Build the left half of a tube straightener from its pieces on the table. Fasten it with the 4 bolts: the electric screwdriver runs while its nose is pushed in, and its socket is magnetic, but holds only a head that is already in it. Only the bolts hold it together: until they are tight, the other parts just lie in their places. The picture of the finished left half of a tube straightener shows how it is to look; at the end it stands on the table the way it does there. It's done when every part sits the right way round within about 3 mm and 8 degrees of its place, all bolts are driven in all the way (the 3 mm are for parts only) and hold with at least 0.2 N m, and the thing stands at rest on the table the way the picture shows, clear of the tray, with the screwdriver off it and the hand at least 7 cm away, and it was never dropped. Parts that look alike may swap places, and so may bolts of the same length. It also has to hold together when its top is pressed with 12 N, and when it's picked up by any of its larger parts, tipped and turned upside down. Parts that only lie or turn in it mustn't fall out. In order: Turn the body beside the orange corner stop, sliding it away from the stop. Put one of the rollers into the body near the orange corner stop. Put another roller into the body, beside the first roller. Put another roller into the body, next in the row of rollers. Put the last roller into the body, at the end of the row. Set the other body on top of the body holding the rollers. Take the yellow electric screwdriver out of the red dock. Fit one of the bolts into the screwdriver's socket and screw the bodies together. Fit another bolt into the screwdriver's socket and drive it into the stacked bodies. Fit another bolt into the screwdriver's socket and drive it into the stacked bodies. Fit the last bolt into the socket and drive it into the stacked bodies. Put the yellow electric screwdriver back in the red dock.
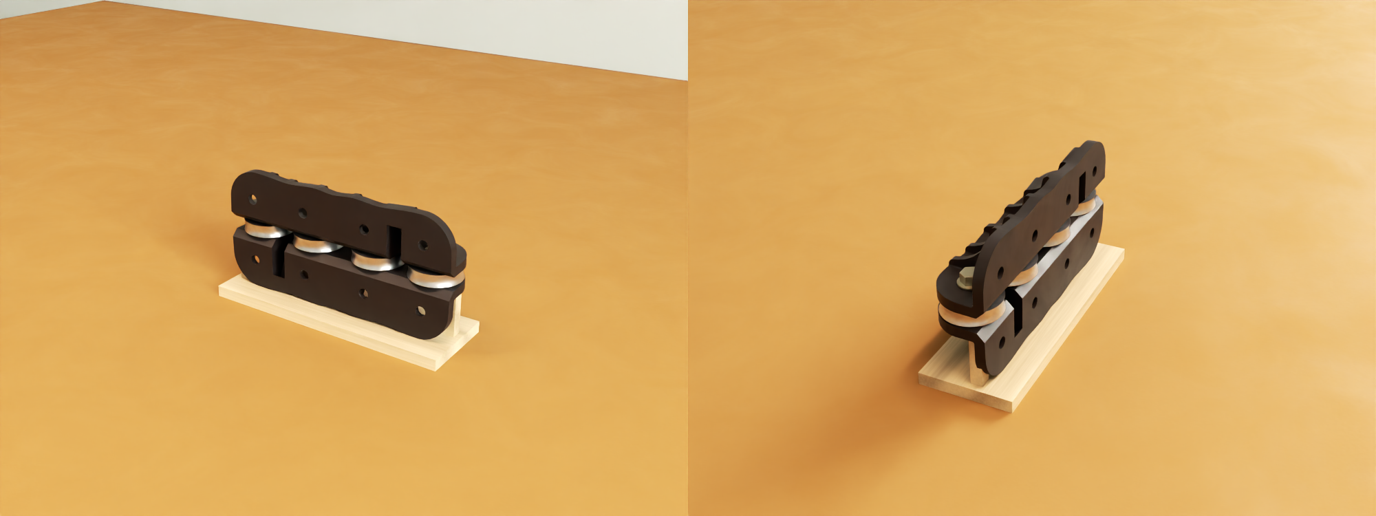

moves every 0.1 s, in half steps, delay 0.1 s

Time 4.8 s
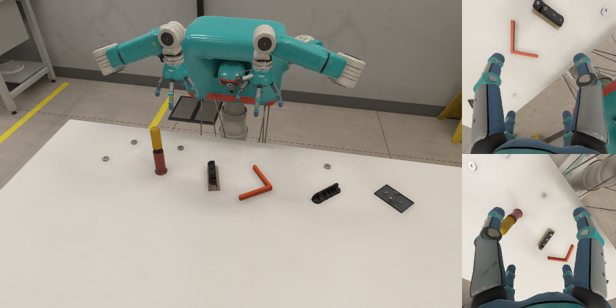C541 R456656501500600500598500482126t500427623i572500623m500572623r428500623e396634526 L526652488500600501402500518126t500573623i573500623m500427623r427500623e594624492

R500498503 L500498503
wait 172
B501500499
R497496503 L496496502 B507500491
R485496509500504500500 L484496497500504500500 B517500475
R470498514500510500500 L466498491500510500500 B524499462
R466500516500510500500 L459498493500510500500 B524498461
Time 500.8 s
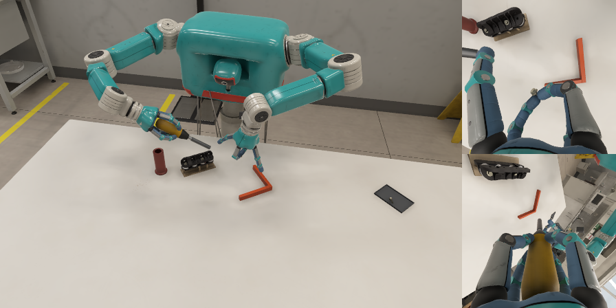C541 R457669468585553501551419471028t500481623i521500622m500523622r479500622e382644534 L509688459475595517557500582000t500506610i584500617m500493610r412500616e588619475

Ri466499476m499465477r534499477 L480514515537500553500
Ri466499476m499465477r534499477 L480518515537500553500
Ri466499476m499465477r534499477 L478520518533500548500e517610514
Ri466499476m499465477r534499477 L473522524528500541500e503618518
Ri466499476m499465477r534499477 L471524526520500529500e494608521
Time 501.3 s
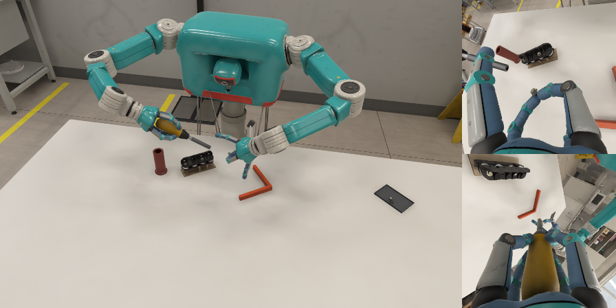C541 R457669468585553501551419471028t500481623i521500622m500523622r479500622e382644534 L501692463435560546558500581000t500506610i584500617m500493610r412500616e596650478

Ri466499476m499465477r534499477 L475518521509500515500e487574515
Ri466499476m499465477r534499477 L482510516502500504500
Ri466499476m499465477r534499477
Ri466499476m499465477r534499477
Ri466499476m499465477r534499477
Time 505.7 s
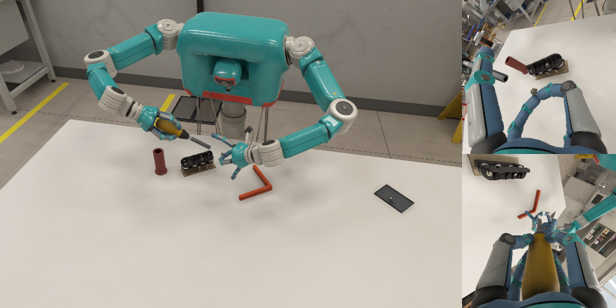C541 R457669468585553501551419471028t500481623i521500622m500523622r479500622e382644534 L496696467429550550558501581000t500506610i584500617m500493610r412500616e594660480

Ri466499477m499465477r534499477
Ri466499477m499465477r534499477
Ri466499477m499465477r534499477
Ri466499477m499465477r534499477
Ri466499477m499465477r534499477
Ri466499477m499465477r534499477
Ri466499477m499465477r534499477
Ri466499477m499465477r534499477
Ri466499477m499465477r534499477
Ri466499477m499465477r534499477
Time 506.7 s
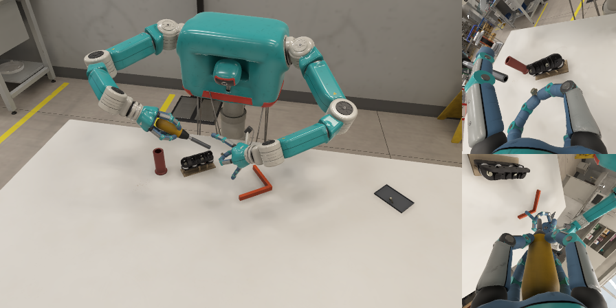C541 R457669468585553501551419471028t500481623i521500622m500523622r479500622e382644534 L496696467429550550558501581000t500506610i584500617m500493610r412500616e594660480

Ri466499477m499465477r534499477
Ri466499477m499465477r534499477
Ri466499477m499465477r534499477
Ri466499477m499465477r534499477
Ri466499477m499465477r534499477
Ri466499477m499465477r534499477
Ri466499477m499465477r534499477
Ri466499477m499465477r534499477
Ri466499477m499465477r534499477
Ri466499477m499465477r534499477
Ri466499477m499465477r534499477
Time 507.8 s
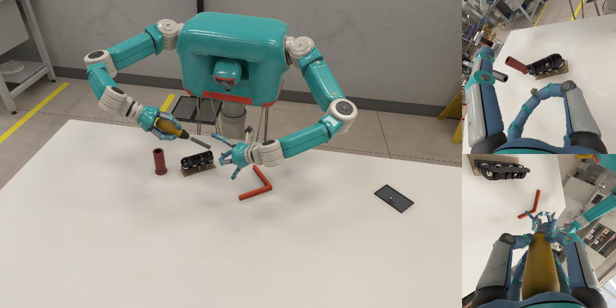C541 R457669468585553501551419471028t500481623i521500622m500523622r479500622e382644534 L496696467429550550558501581000t500506610i584500617m500493610r412500616e594660480

Ri466499477m499465477r534499477
Ri466499477m499465477r534499477
Ri466499477m499465477r534499477
Ri466499477m499465477r534499477
Ri466499477m499465477r534499477
Ri466499477m499465477r534499477
Ri466499477m499465477r534499477
Ri466499477m499465477r534499477
Ri466499477m499465477r534499477
Ri466499477m499465477r534499477
Ri466499477m499465477r534499477
Ri466499477m499465477r534499477
Ri466499477m499465477r534499477
Ri466499477m499465477r534499477
Ri466499477m499465477r534499477
Ri466499477m499465477r534499477
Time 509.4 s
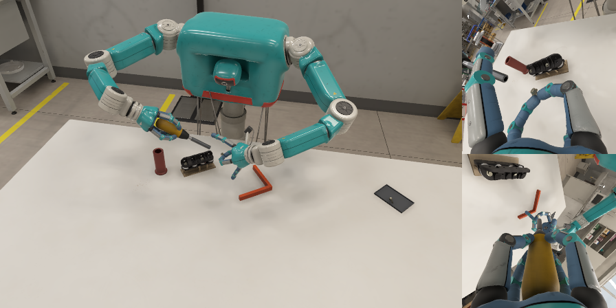C541 R457669468585553501551419471028t500481623i521500622m500523622r479500622e382644534 L496696467429550550558501581000t500506610i584500617m500493610r412500616e594660480

Ri466499477m499465477r534499477
Ri466499477m499465477r534499477
Ri466499477m498465477r534499477
Ri466499477m498465477r534499477
Ri466499477m498465477r534499477
Ri466499477m498465477r534499477
Ri466499477m498465477r534499477
Ri466499477m498465477r534499477
Ri466499477m498465477r534499477
Ri466499477m498465477r534499477
Ri466499477m498465477r534499477
Ri466499477m498465477r534499477
Ri466499477m498465477r534499477
Ri466499477m498465477r534499477
Ri466499477m498465477r534499477
Ri466499477m498465477r534499477
Ri466499477m498465477r534499477
Ri466499477m498465477r534499477
Ri466499477m498465477r534499477
Ri466499477m498465477r534499477
Ri466499477m498465477r534499477
Ri466499477m498465477r534499477
Ri466499477m498465477r534499477 Lt500499500
Ri466499477m498465477r534499477
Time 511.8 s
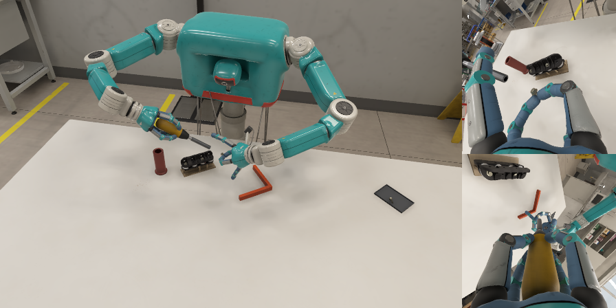C541 R457669468585553501551419471028t500481623i521500622m500523622r479500622e382644534 L496696467429550550558501581000t500506610i584500617m500493610r412500616e594660480

Ri466499477m498465477r534499477 Lm500504497
Ri466499477m498465477r534499477 Lt500498499
Ri466499477m498465477r534499477
Ri466499477m498465477r534499477
Ri466499477m498465477r534499477 Lm500504498
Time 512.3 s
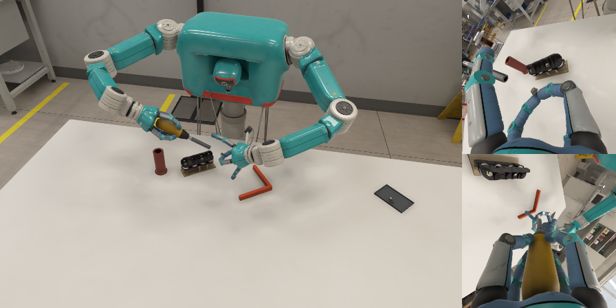C541 R457669468585553501551419471028t500481623i521500622m500523622r479500622e382644534 L496696467429550550558501581000t500506611i584500617m500493610r412500616e594660480

Ri466499477m498465477r534499477
Ri466499477m498465477r534499477
Ri466499477m498465477r534499477
Ri466499477m498465477r534499477
Ri466499477m498465477r534499477
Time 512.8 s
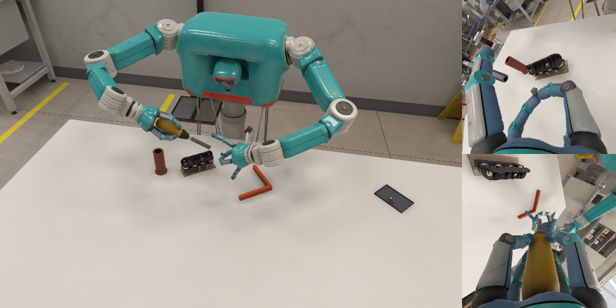C541 R457669468585553501551419471028t500481623i521500622m500523622r479500622e382644534 L496696467429550550558501581000t500506611i584500617m500494611r412500616e594660480

Ri466499477m498465477r534499477
Ri466499477m498465477r534499477
Ri466499477m498465477r534499477
Ri466499477m498465477r534499477
Ri466499477m498465477r534499477
Ri466499477m498465477r534499477
Ri466499477m498465477r534499477
Ri466499477m498465477r534499477
Ri466499477m498465477r534499477
Ri466499477m498465477r534499477
Ri466499477m498465477r534499477
Ri466499477m498465477r534499477
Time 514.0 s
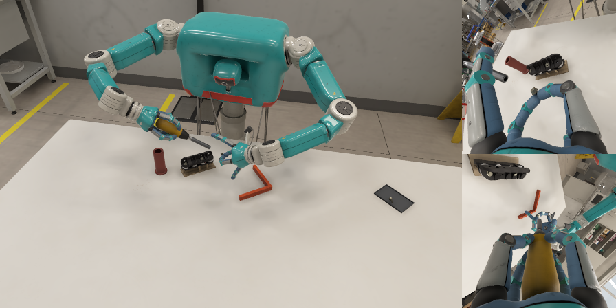C541 R457669468585553501551419471028t500481623i521500622m500523622r479500622e382644534 L496696467429550550558501581000t500506611i584500617m500494611r412500616e594660480

Ri466499477m498465477r534499477
Ri466499477m498465477r534499477 Lt500498498
Ri466499477m498465477r534499477
Ri466499477m498465477r534499477
Ri466499477m498465477r534499477
Ri466499477m498465477r534499477
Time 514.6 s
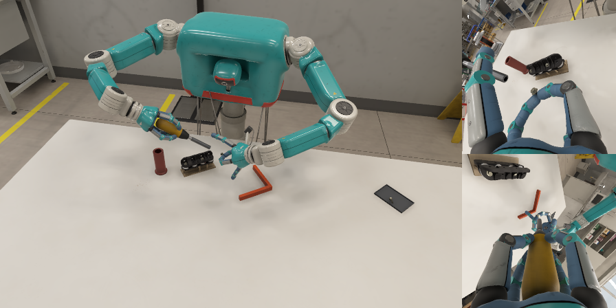C541 R457669468585553501551419471028t500481623i521500622m500523622r479500622e382644534 L496696467429550550558501581000t500506611i584500617m500494611r412500616e594660480

Ri466499477m498465477r534499477
Ri466499477m498465477r534499477
Ri466499477m498465477r534499477
Ri466499477m498465477r534499477
Ri466499477m498465477r534499477
Ri466499477m498465477r534499477
Ri466499477m498465477r534499477
Ri466499477m498465477r534499477
Ri466499477m498465477r534499477
Ri466499477m498465477r534499477
Ri466499477m498465477r534499477
Ri466499477m498465477r534499477
Ri466499477m498465477r534499477
Ri466499477m498465477r534499477
Ri466499477m498465477r534499477
Ri466499477m498465477r534499477
Ri466499477m498465477r534499477
Ri466499477m498465477r534499477
Ri466499477m498465477r534499477
Ri466499477m498465477r534499477
Ri466499477m498465477r534499477
Ri466499477m498465477r534499477
Ri466499477m498465477r534499477
Ri466499477m498465477r534499477 Lt500498499
Ri466499477m498465477r534499477
Ri466499477m498465477r534499477
Ri466499477m498465477r534499477
Ri466499477m498465477r534499477
Ri466499477m498465477r534499477
Ri466499477m498465477r534499477
Ri466499477m498465477r534499477
Ri466499477m498465477r534499477
Ri466499477m498465477r534499477
Ri466499477m498465477r534499477
Ri466499477m498465477r534499477
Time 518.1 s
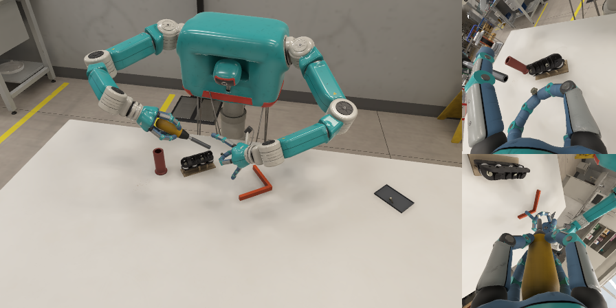C541 R457669468585553501551419471028t500481623i521500622m500523622r479500622e382644534 L496696467429550550558501581000t500506611i584500617m500494611r412500616e594660480

Ri466499477m498465477r534499477
Ri466499477m498465477r534499477
Ri466499477m498465477r534499477
Ri466499477m498465477r534499477
Ri466499477m498465477r534499477
Ri466499477m498465477r534499477
Ri466499477m498465477r534499477
Ri466499477m498465477r534499477
Ri466499477m498465477r534499477
Ri466499477m498465477r534499477
Ri466499477m498465477r534499477
Ri466499477m498465477r534499477
Ri466499477m498465477r534499477
Ri466499477m498465477r534499477
Ri466499477m498465477r534499477
Ri466499477m498465477r534499477
Ri466499477m498465477r534499477
Ri466499477m498465477r534499477
Ri466499477m498465477r534499477
Ri466499477m498465476r534499476
Ri466499477m498465476r534499476
R502494501500500503500i466499477m498465477r534499477
R517484498504502514500i466499477m498465477r534499477
R533472494508504525500i466499477m498465477r534499477
R543466491512504530500i466499477m498465477r534499477
R544466490512506533500i466499477m498465477r534499477
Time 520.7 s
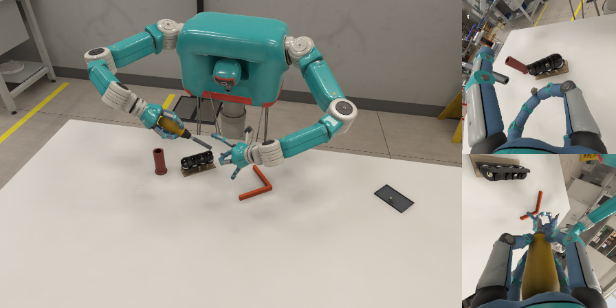C541 R460667467579561501558425468028t500481623i521500622m500523622r479500622e385639531 L496696467429550550558501581000t500506611i584500617m500494611r412500616e594660480

R544466490511506534500i466499477m498465477r534499477
R543470491510506532500i466499477m498465476r534499476
R535484498506504521500i466499477m498465476r534499476
R523498503502502510500i466499477m498465477r534499477
R509500505i466499477m498465477r534499477e508492496
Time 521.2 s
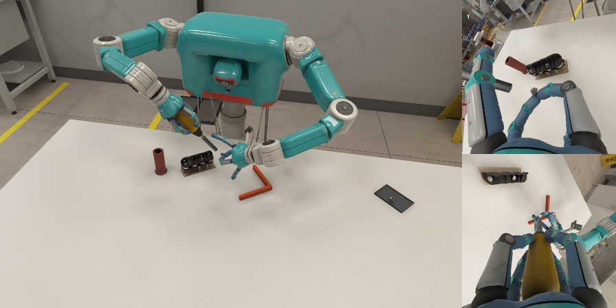C541 R471661464560580505574447459028t500481623i521500622m500523622r479500622e398625521 L496696467429550550558501581000t500506611i584500617m500494611r412500616e594660480

Ri466499477m498465477r534499477
Ri466499477m498465476r534499476 L502496501
Ri466499477m497465476r534499476 L500492500500500500500
Ri466499477m497465476r534499476
Ri466499477m497465477r534499477
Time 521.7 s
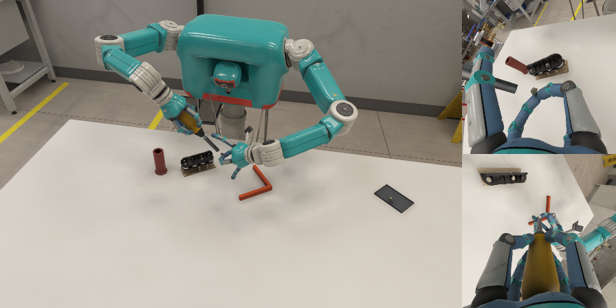C541 R472662465559581505575448458028t500481623i521500622m500523622r479500622e399624521 L496696467429550550558501581000t500506611i584500617m500494611r412500616e594661479

Ri466499477m497465477r534499477
Ri466499477m497465476r534499476
Ri466499477m497465476r534499476
Ri466499477m497465476r534499476
Ri466499477m497465477
Ri466499477m497465477
Ri466499477m497465476r534499476
Ri466499477m497465476r534499476
Ri466499477m497465476r534499476
Ri466499477m497465477
Ri466499477m497465477
Ri466499477m497465476r534499476
Ri466499477m497465476r534499476
Ri466499477m497465476r534499476
Ri466499477m497465476r534499476
Ri466499477m497465476r534499476
Ri466499477m497465476r534499476
Ri466499477m497465476r534499476
Ri466499477m497465476r534499476
Ri466499477m497465476r534499476
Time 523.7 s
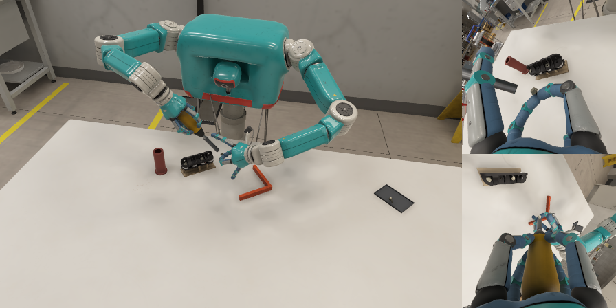C541 R472662464559581505575448458028t500481623i521500622m500523622r479500622e399624521 L496696467429550550558500581000t500506611i584500617m500494611r412500616e594661479

Ri466499477m497465476r534499476
Ri466499477m497465476r534499476
Ri466499477m497465476r534499476
Ri466499477m497465476r534499476
Ri466499477m497465476r534499476
Ri466499477m497465476r534499476
Ri466499477m497465476r534499476
Ri466499477m497465476r534499476
Ri466499477m497465476r534499476
Ri466499477m497465476r534499476
Ri466499477m497465476r534499476
Ri466499477m497465476r534499476
Ri466499477m497465476r534499476
Ri466499477m497465476r534499476
Ri466499477m497465476r534499476
Ri466499477m497465476r534499476
Ri466499477m497465477r534499476
Ri466499477m497465477r534499476
Ri466499477m497465476r534499476
Ri466499477m497465476r534499476
Ri466499477m497465476r534499476
Ri466499477m497465477r534499476
Ri466499477m497465477
Rm497465476
Rm497465476
Rm497465476
Rm497465477
Rm497465477
Rm497465476
Rm497465476
Rm497465476
Rm497465477 Lt500498498
Rm497465477
Rm497465476
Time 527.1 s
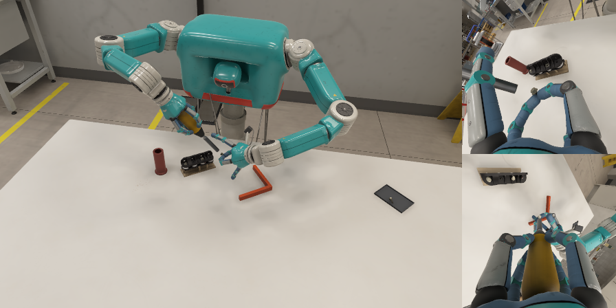C541 R472662464559581505575448458028t500481623i521500622m500523622r479500622e399624521 L496696467429550550558500581000t500506611i584500617m500494611r412500616e594661479

Rm497465476 L499494502497496503500
Rm497465476 L497490497498492506500e511512509
Rm497465477 L495488496496490507500
Rm497465477 L494488498496490507500e510518510
Rt499525484m497465477 L493486499496494505500
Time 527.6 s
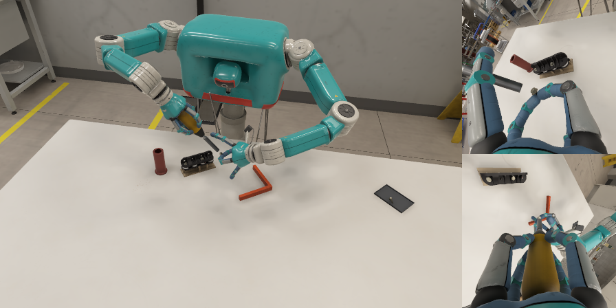C541 R472662464559581505575448458028t500481623i521500622m500523622r479500622e399624521 L495694466425548545553504584000t500506611i584500617m500494611r412500616e596663481

Rt499525484m497465476 L492486501
Rm497465476 L493486502
Rm497465477 L496490502
Rm497465477 L497490500
Rm497465477
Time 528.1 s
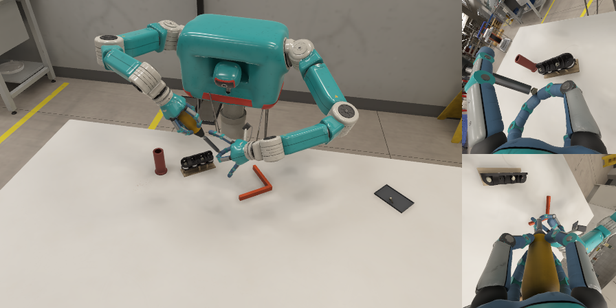C541 R472662464559581505575448458028t500481623i521500622m500523622r479500622e399624521 L493692466423547543552506585000t500506611i584500617m500494611r412500616e596663481

Rm497465476 L497494500
Rm497465476 L498496499
Rm497465477
Rm497465477 L500498500
Rm497465477 L499496502505496497500
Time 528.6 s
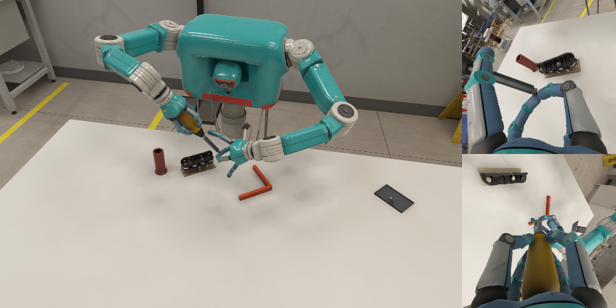C541 R472662464559581505575448458028t500481623i521500622m500523622r479500622e399624521 L493692465423547543552506585000t500506611i584500617m500494611r412500616e595663480

Rm497465476 L500496503511492493500t500498499
Rm497465476 L500496503512490492500
Rm497465477 L501496506513492490500
Rm497465477 L502494504512492492500
Rt499525484m497465476 L502494504514492493500
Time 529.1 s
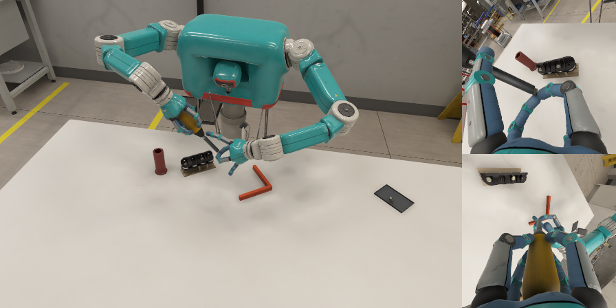C541 R472662464559581505575448458028t500481623i521500622m500523622r479500622e399624521 L492691466424548543546494589000t500506611i584500617m500494611r412500616e595662480

Rt499525484m497465476 L500494503512492495500
Rt499525484m497465476 L500496503513492497500
Rt499525484m497465476 L499496504511492499500
Rt499525484m497465476 L501496506510494500500
Rt499525484m497465476
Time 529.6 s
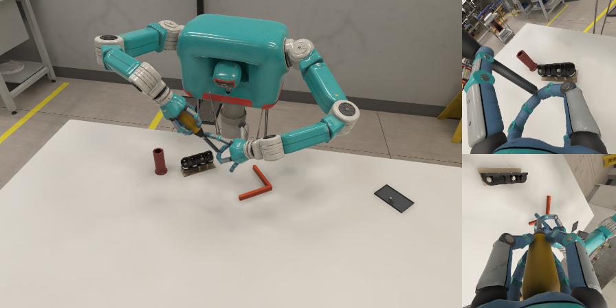C541 R472662464559581505575448458028t500481623i521500622m500523622r479500622e399624521 L492691466422546543539482590000t500506611i585500617m500494611r412500616e596662480

Rt499525484m497465476 L500498503502498501500
Rt499525484m497465476 L502500501
Rt499525484m497465476 L503502503m500503497
Rt499525484m497465476 L506504502t500497498
Rt499525484m497465476 L505504504m500503498
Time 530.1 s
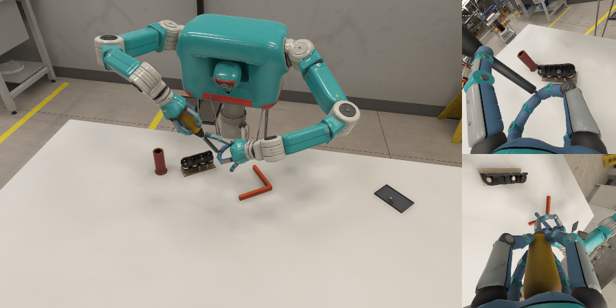C541 R472662464559581505575448458028t500481623i521500622m500523622r479500622e399624521 L493691466421544542538481591000t500506611i585500616m500495610r412500616e597663481

Rt499525484m497465476 L503502503
Rt499525484m497465476 L503502503
Rt499525484m497465476 L503502503
Rt499525484m497465476
Rt499525484m497465476
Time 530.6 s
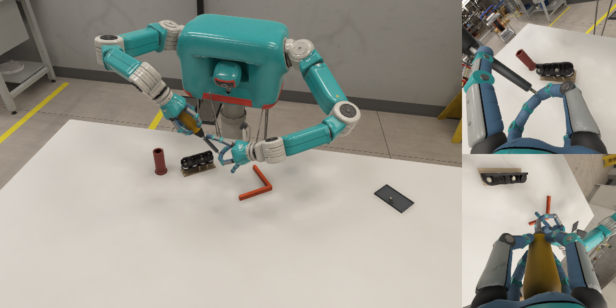C541 R472662464559581505575448458028t500481623i521500622m500523622r479500622e399624521 L494693466421544542538481591000t500505611i585500616m500495610r412500616e598663481

Rt499525484m497465476
Rt499525484m497465476
Rt499525484m497465476
Rt499525484m497465476
Rt499525484m497465476
Rt499525484m497465476
Rt499525484m497465476
Rt499525484m497465476
Rt499525484m497465476
Rt499525484m497465476
Rt499525484m497465476
Rm497465476
Rm497465477
Rm497465477
Rm497465477
Rm497465477
Rt499525485m497465477
Rt499525485m497465477
Rm497465477
Rm497465477
Rm497465477
Rm497465477
Rm497465477
Rm497465477
Rm497465477
Rm497465477
Rm497465477
Rm497465477
Rm497465477
Rm497465477
Rm497465477
Rm497465477
Rm497465477
Rt499525485m497465477
Rt499525485m497465477
Rt499525485m497465477
Rt499525485m497465477
Rt499525485m497465477
Rt499525485m497465477
Rt499525485m497465477
Rt499525485m497465477
Rt499525485m497465477
Rt499525485m497465477
Rt499525485m497465477
Rt499525485m497465477
Rt499525485m497465477
Rt499525485m497465477
Rt499525485m497465477
Rt499525485m497465477
Rt499525485m497465477
Rt499525485m497465477
Rt499525485m497465477
Rt499525485m497465477
Rt499525485m497465477
Rm497465476
Rm497465476
Rt499525485m497465477 Lt500499499m500502499r497500498
Rt499525485m497465477 Lt500503500i502500499m500497500
Rt499525485m497465477 Lt500507500i508500495m500492501r494500495
Rm497465476 Lt500509500m500491501r494500495
Rt499525485m497465477 Li507500494r496500496
